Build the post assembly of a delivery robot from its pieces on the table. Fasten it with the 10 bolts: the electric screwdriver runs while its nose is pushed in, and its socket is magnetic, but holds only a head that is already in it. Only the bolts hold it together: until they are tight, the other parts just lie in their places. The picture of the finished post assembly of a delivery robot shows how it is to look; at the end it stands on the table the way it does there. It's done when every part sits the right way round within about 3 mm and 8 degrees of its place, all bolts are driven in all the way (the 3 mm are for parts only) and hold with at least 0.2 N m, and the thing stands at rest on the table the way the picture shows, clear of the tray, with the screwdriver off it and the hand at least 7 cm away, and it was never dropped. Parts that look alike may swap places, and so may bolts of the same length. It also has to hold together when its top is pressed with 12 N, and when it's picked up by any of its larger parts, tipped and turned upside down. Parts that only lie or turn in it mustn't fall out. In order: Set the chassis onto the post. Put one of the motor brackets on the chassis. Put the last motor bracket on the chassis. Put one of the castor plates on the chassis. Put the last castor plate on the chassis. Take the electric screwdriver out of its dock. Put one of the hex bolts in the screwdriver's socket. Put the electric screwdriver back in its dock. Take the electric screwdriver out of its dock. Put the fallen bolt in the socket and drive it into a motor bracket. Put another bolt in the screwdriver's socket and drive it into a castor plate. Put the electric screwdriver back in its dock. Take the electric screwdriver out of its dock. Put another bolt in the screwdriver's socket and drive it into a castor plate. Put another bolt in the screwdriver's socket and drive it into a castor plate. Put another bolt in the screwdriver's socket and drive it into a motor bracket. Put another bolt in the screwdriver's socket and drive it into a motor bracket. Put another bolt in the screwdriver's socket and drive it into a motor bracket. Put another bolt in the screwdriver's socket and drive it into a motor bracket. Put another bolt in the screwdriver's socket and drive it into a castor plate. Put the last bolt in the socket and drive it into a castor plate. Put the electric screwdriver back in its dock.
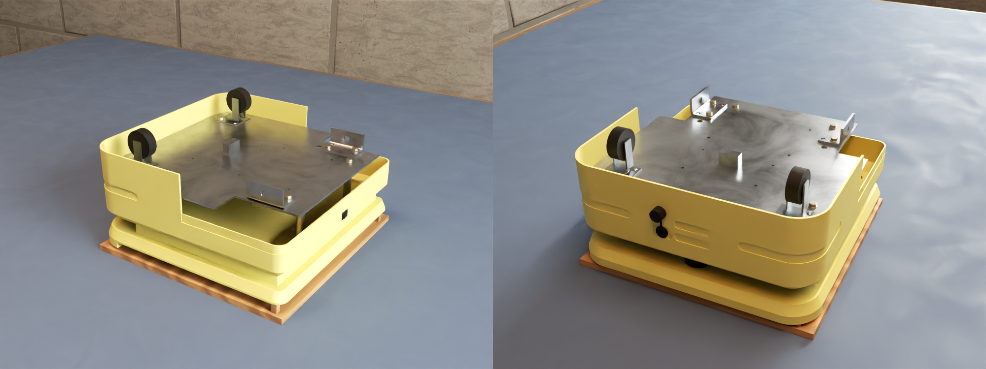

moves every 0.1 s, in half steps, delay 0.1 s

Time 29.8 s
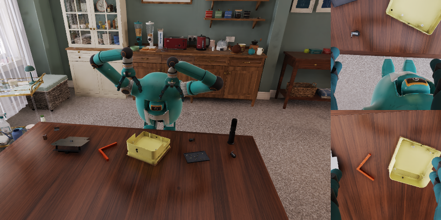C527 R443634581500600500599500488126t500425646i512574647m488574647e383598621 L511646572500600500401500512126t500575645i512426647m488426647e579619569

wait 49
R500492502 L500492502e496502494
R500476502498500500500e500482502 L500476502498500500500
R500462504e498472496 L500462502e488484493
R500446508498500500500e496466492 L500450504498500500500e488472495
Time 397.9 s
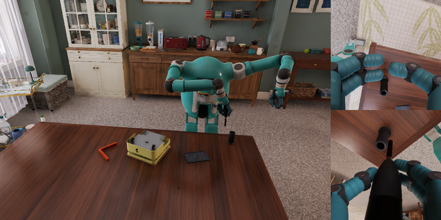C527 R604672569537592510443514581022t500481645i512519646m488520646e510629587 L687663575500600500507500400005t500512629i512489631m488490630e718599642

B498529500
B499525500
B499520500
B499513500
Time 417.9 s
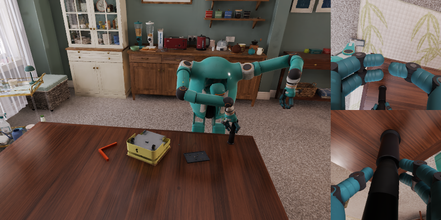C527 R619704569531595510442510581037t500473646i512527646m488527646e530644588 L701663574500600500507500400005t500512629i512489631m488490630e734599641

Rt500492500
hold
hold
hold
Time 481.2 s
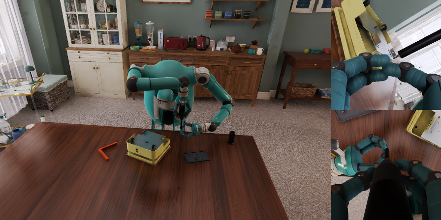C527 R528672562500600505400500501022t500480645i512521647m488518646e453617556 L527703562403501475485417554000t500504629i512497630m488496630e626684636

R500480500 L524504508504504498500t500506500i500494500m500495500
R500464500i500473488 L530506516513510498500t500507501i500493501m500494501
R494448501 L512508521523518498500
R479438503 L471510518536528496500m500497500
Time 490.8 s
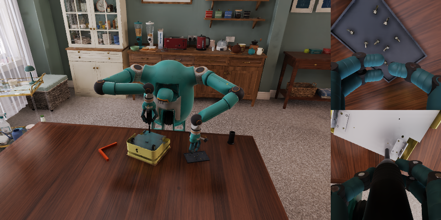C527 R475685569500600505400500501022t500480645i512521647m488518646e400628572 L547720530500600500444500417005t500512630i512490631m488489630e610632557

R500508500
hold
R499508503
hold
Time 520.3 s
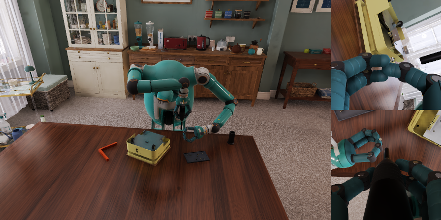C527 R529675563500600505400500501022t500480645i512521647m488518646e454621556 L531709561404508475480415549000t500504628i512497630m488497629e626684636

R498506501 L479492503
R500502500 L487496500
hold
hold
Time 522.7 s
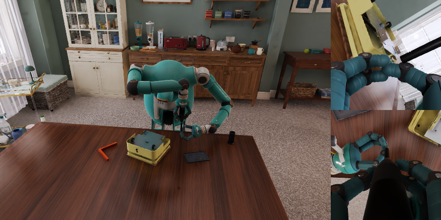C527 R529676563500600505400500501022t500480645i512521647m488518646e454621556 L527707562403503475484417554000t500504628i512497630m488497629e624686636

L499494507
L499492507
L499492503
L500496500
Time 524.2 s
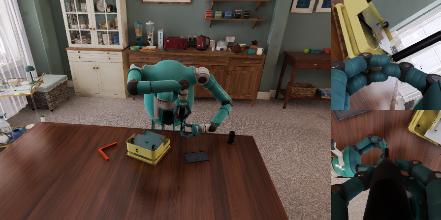C527 R529676563500600505400500501022t500480645i512521647m488518646e454621556 L527705563403502475484418554000t500504629i512497630m488497629e625685637

R498498501500476500500 L500496500i500504498
R496498500500432500500 Lt500495497
R496498500500402500500
R498498501500398500500 Lt500496497
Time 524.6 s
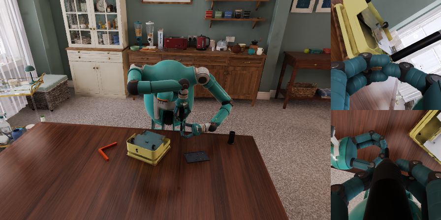C527 R528676564498600505409500458022t500480645i512521647m488518646e454621556 L527705563403502475484418554000t500503629i512497630m488496630e625685637

Lt500497498i500503498m500503499
R502498499500526500500
R502498499500584500500
R502498499500604500500
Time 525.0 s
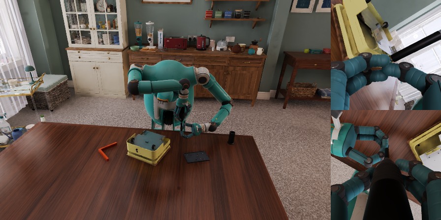C527 R528676564498600505411500455022t500480645i512521647m488518646e455621556 L527705563403502475484418554000t500504629i512497630m488496630e625685637

R504500498500610500500
R504500498500610500500
R503498496500608500500
R501498497500604500500
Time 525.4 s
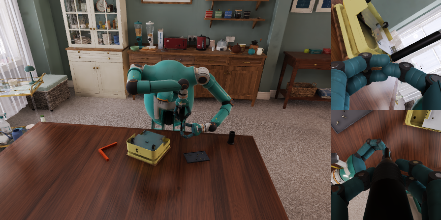C527 R529676563502600505406500535022t500480645i512521647m488518646e453621556 L527705563403502475484418554000t500504629i512497630m488496630e625685637

R499498498500556500500
R498498501500474500500
R499498503500416500500 L500498500
R499498503500396500500
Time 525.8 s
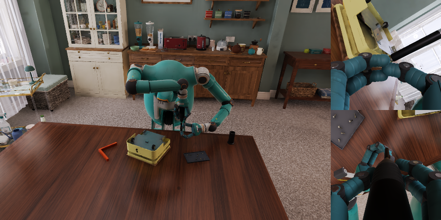C527 R529676563503600504412501548022t500480645i512521647m488518646e452620556 L527705563403502475484418554000t500504629i512497630m488496630e625685637

R499498503500392500500
R499500503500390500500
R496500502500392500500
R496500500500396500500
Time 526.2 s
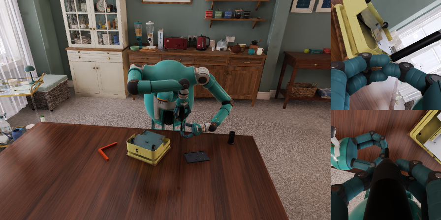C527 R528676563498600505409500459022t500480645i512521647m488518646e455621556 L527705563403502475484418554000t500504629i512497630m488496630e625685637

hold
R500498500500526500500
R502498499500586500500
R504500498500606500500
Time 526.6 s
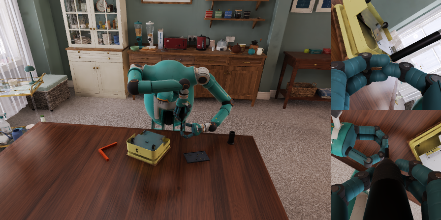C527 R528676563498600505411500455022t500480645i512521647m488518646e455621556 L527705563403502475484418554000t500504629i512497630m488496630e625685637

R503500501500584500500
R501498502500540500500 L501498502
R500498500500510500500
hold
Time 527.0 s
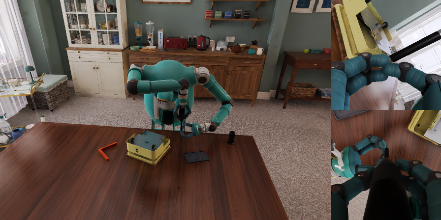C527 R529676563501600506400501501022t500480645i512521647m488518646e454620556 L527704564403502475484418554000t500504629i512497630m488496630e625685637

hold
L500500500i500502499m500502499
Lt500499499
L500502500m500501499
L500504500i500501499
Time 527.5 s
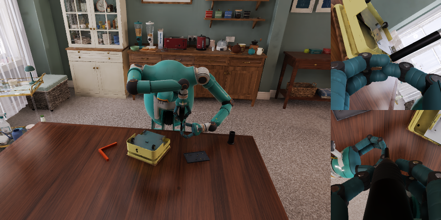C527 R529676563501600506400501502022t500480645i512521647m488518646e454621556 L527705564403502475484418554000t500504629i512497630m488496630e625685637

L500508500
L500516500
L500518500
L500510500
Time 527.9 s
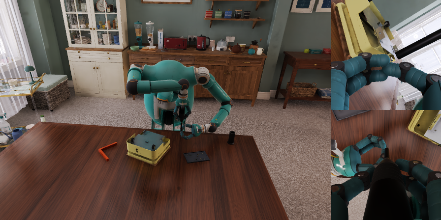C527 R529676563501600506400501502022t500480645i512521647m488518646e454621556 L527707563403502475484418554000t500504629i512497630m488496630e624686638

L500504500
L500502500
hold
hold
hold
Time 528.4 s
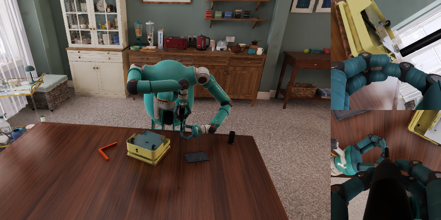C527 R529676563501600506400501502022t500480645i512521647m488518646e454621556 L527708563403502475484418554000t500504629i512497630m488496630e623687638

hold
L501500497t500496497i500503498m500503498
L501500493t500494496i500505497m500505497
L500500491
L498498492
Lt500496497i500504498m500503498
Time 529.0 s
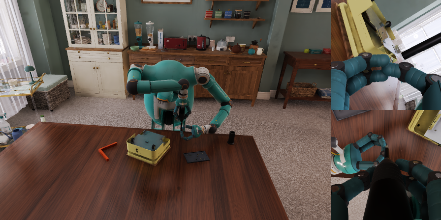C527 R529676563501600506400501502022t500480645i512521647m488518646e454621556 L527708562403502475484418554000t500503629i512497630m488497629e623687637

Lm500503499
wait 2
Lt500497498
Li500503499
hold
Lm500502499
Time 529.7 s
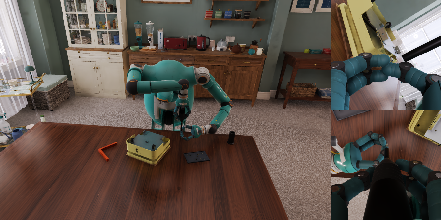C527 R529676563501600506400501502022t500480645i512521647m488518646e454621556 L527708562403502475484418554000t500504629i512497630m488497630e623687636

Lt500498498i500502499
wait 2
Lt500496497i500502498m500503498
hold
Li500503498
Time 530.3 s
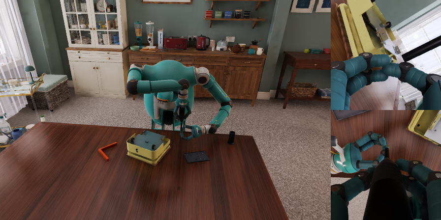C527 R529676563501600506400501502022t500480645i512521647m488518646e454621556 L527708562403502475484418554000t500504629i512497630m488497630e623687636

hold
Lt500496497
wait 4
L501498502
Ri500472487 L502494504
L502490508
L502488508499500498500
L503490505
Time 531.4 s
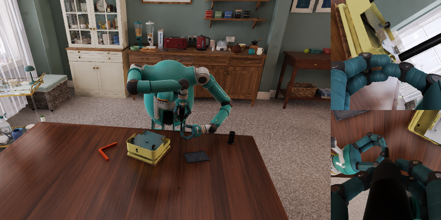C527 R529676563501600506400501502022t500480645i512521647m488518646e454621556 L527707563403502475484418554000t500504629i512497630m488497630e624686637

L501492502
hold
hold
hold
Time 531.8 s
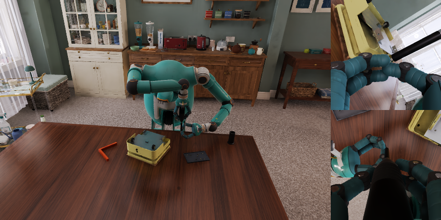C527 R529676563501600506400501502022t500480645i512521647m488518646e454621556 L527705563403503475483418555000t500504629i512497630m488497630e625685637

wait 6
L498498501
L498496501
R500498500500504500500 L500494500
R502498499500542500500
R502498499500586500500
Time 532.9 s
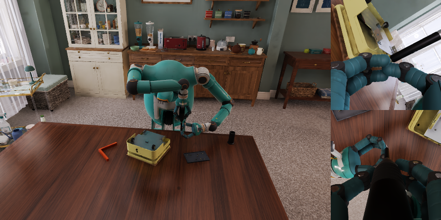C527 R529676563501600506400501507022t500480645i512521647m488518646e454621556 L527704563403503475483418555000t500504629i512497630m488497630e625685637

R501500497500602500500
R501500497500592500500 L500498500
R502498499500524500500 L500498500
R501498502500446500500
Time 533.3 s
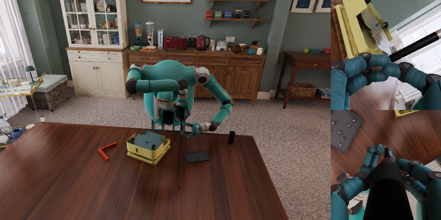C527 R529676563504600504425501566022t500480645i512521647m488518646e452620556 L527704563403503475483418555000t500504629i512497630m488497630e625685637

R499500503500404500500
R497500504500392500500
R496500502500390500500 Lt500491494i500508496m500507496
R496498502500390500500 Lt500496497i500503498m500503498
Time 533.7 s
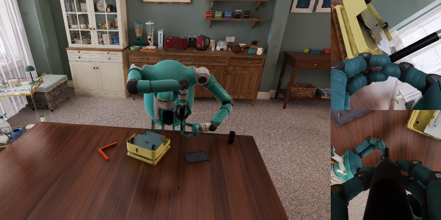C527 R529676563501600505400501500022t500480645i512521647m488518646e453620556 L527704563403503475483418555000t500504629i512497630m488497630e625685637

R496498502500394500500 Lt500498498m500502499
R496500502500408500500 Lt500499499i500501499m500501500
R500500500500476500500 Lt500498499i500502499m500502499
R503500501500554500500 Lt500497498i500503498m500503498
